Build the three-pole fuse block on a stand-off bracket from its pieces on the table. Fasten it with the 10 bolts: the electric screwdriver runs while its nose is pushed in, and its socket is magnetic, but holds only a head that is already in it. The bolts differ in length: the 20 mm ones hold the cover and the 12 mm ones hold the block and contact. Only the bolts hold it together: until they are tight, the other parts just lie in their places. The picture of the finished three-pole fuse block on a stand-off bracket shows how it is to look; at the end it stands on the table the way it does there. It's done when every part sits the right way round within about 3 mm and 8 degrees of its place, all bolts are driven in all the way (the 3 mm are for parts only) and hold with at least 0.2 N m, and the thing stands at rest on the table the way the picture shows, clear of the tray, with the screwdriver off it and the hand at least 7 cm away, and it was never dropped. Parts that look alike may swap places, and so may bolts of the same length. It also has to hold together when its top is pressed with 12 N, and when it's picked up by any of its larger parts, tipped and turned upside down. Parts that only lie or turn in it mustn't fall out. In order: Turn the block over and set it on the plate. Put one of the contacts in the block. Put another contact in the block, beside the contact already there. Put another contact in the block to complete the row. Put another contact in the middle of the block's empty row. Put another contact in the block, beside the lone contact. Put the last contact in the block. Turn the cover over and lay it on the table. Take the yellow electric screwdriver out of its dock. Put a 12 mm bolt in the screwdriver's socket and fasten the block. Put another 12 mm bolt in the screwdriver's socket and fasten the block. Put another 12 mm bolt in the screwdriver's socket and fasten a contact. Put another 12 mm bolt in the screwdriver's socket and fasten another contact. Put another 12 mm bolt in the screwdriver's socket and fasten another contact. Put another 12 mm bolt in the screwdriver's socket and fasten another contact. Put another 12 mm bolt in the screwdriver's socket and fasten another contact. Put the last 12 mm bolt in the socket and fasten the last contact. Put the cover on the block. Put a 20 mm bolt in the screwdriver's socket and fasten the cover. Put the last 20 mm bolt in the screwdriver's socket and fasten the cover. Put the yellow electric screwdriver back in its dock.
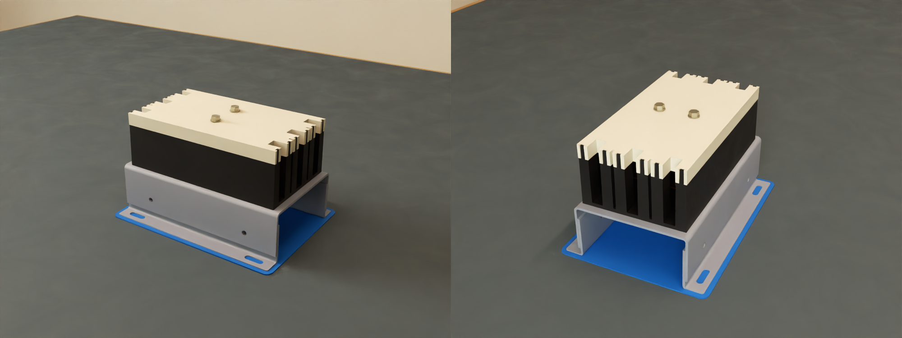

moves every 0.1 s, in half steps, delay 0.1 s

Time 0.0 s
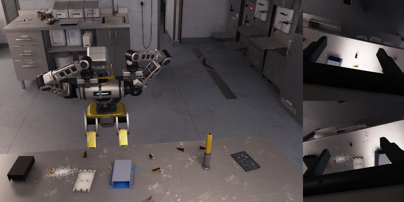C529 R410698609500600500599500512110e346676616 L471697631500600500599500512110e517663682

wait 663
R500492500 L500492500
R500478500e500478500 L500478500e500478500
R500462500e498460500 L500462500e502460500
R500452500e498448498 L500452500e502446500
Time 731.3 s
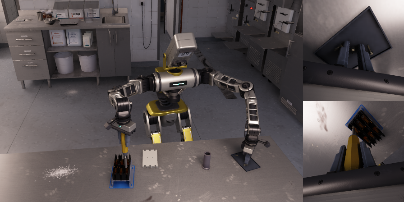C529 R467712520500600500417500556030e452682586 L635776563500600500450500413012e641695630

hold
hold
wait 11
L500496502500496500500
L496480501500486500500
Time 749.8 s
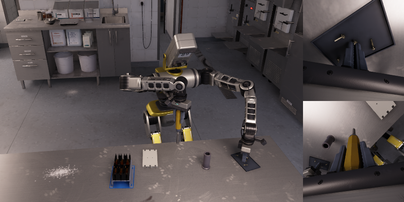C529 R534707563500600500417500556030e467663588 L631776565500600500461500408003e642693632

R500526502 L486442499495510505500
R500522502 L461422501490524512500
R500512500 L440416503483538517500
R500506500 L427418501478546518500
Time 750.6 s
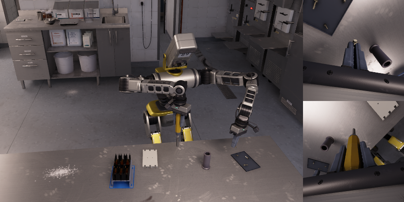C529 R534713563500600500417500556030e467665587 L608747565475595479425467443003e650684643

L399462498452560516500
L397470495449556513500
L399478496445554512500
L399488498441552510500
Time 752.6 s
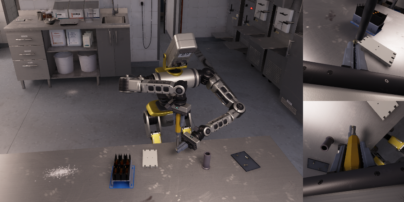C529 R534713563500600500417500556030e466665587 L533755561422523442440500580003e633733636

hold
hold
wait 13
R498500498
R494506491
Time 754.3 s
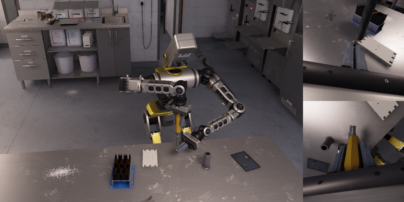C529 R534713563500600500417500556030e466665587 L533756561422523442440500580003e633733636

R492512486
R496512491
R498510498
R500506500
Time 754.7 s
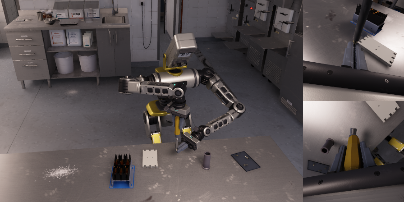C529 R533715561500600500417500556030e466667586 L533756561422523442440500580003e633733636

R500504500500504500500
R500504500500512502500 L500498500
R500502500500520502500
R498500500500530500500 L500496500498500502500
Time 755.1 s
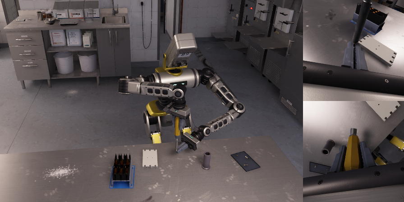C529 R533716561500600500422500563030e466667586 L533756561422524442440500580003e633733636

R498502502498538500500
R500502502498540500500
R500500500500538502500
R500500500500538502500
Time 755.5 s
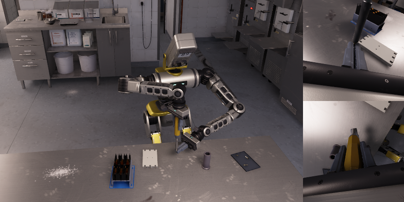C529 R533716561500600500443500582030e466666587 L533756561422523442440500580002e633734636

R498502500500540500500
R498500502500540500500
R498500500500538500500 L500496500
R500502500500538502500e503488507
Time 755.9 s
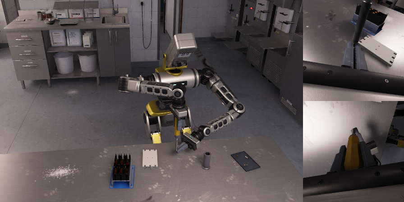C529 R533716561500600500469500595030e466665587 L533756561422523442440500580003e633733636

R500502500500540502500
R500502502500540500500
R500500502500538500500
R500502502500538500500
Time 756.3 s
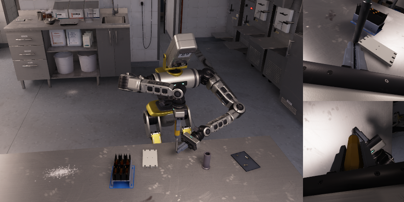C529 R533716561500600500498500600030e466663588 L533756561422523442440500580002e633734636

R500502500500524502500
R500502500500494500500
R500502500500470500500
R500502500500460500500
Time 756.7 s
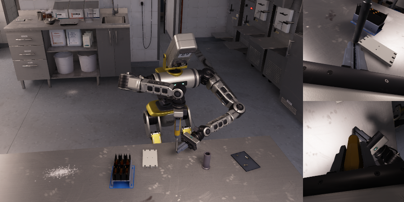C529 R533716561500600500499500600030e466663588 L533756561422523442440500580002e633734636

R500502500500458500500
R500502498500458500500
R500502498500466500500
R500500500500482500500
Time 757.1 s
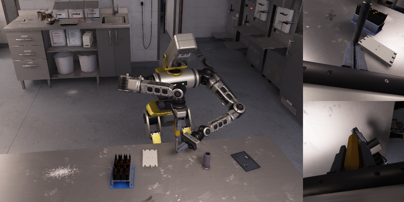C529 R533716561500600500472500596030e466664587 L533756561422523442440500580002e633734636

R500500500
hold
hold
hold
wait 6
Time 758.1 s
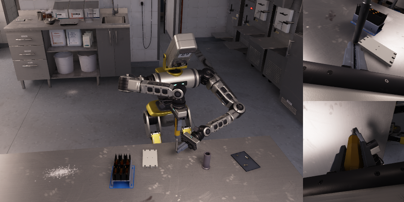C529 R533716561500600500469500595030e466664587 L533756561422523442440500580002e633734636

hold
R500500500500494500500
R500500500500486500500
R502500500498478500500
R502498500498468500500
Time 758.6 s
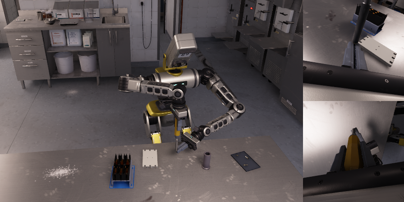C529 R533716561500600500463500593030e466665587 L533756561422523442440500580002e633734636

R502498500500462500500
R500498500500462500500
R500500500500462500500
R500498500500460500500
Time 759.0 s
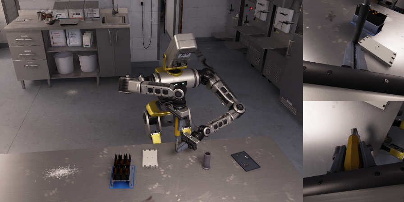C529 R533716561499600500439500579030e466666586 L533755561422522442440500580002e633734636

R502498500500460500500
R502496500500462500500
R500496500500462500500
R500496500500460498500e498500500
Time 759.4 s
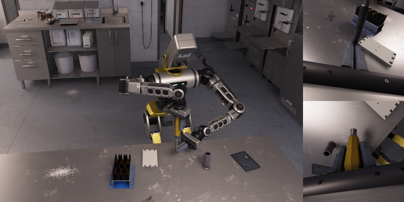C529 R533717561499600500419500558030e466668586 L533755561422522442440500580003e633734636

R500498500500460498500
R502498500500462500500
R502496500500462500500
R500496500500462500500
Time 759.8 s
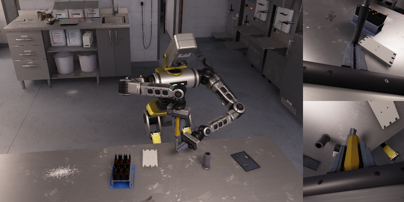C529 R533717561500600500405500532030e466669585 L533755561422522442440500580003e633734636

R500496500500482500500
R500498500500512500500
R500498502500532500500
R498496502500540500500
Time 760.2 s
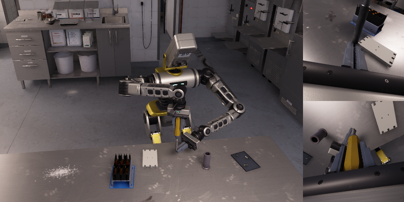C529 R533717561500600500403500525030e466669585 L533755561422522442440500580003e633734636

R498496500500540500500
R500496500500540500500
R500498500500530500500
hold
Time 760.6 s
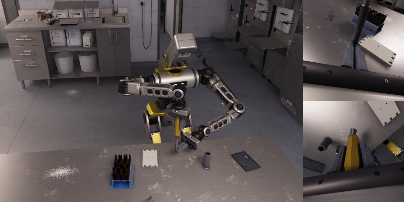C529 R533717561500600500416500554030e466668586 L533755561422522442440500580003e633734636

hold
hold
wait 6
L500500500500500500514
L500502500500500498512
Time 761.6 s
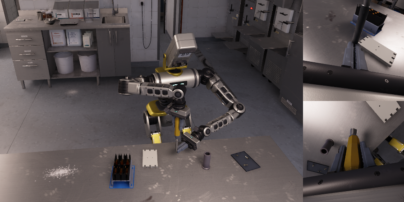C529 R533717561500600500417500556030e466668586 L533755561422522442440500580003e633734636

hold
L500498500500500500500
hold
hold
hold
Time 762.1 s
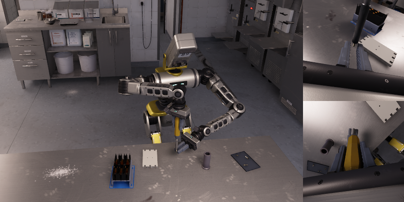C529 R533717561500600500417500556030e466668586 L533756561422523442440500580015e633733636

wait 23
R498494500 L504498503
R487480495 L523494517502500500500
R472466487 L548492527510498502500
R447472470 L571500525534490502500
R423484455 L582510517558482505497
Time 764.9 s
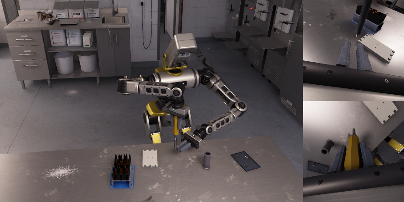C529 R529712559500600500417500556030e462667587 L540755565423526442439495579015e641728640

R414494450e452506516 L585516514570476505507
R416494450 L583518511573472503500e535422508
R417492452 L585518512571466503500
R415492454 L585518512569464501500e521456516
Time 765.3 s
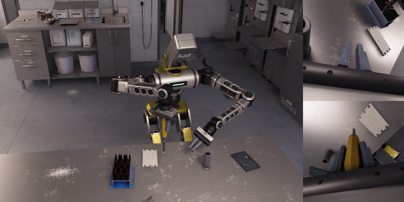C529 R511711548500600500417500556030e452669590 L558758567432552448427458554012e650712643

R413494453 L585518512565460500500
R413492452 L585518512562456497500
R413494453 L585520512560452495500
R413494453 L585518512556450492500
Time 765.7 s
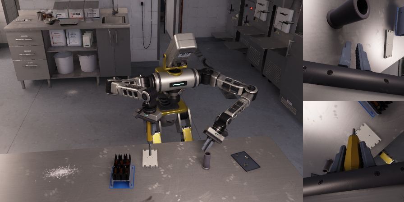C529 R492710538500600500417500556030e446672592 L577762570447575459417444504012e653705646

R411494451 L589518512553446489500e502468498
R413492452 L591518513551444489500
R421490455 L590514510547442486500
R428490458 L587512512544440484500
